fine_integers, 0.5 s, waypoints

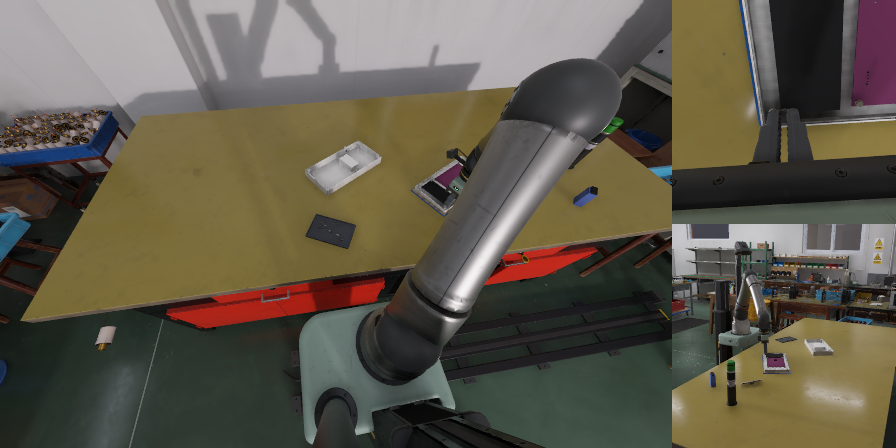R 427 -329 41, 5 6 -100, 47 -88 -3, 6. Base. Camera 2 139 643, 55 -9 -83, -16 -99 0
42683,-32914,4117,-30040,-7492,-896,598,0,0,0

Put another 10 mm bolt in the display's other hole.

42779,-32912,3524,-30045,-7494,-900,48,1,-15,0
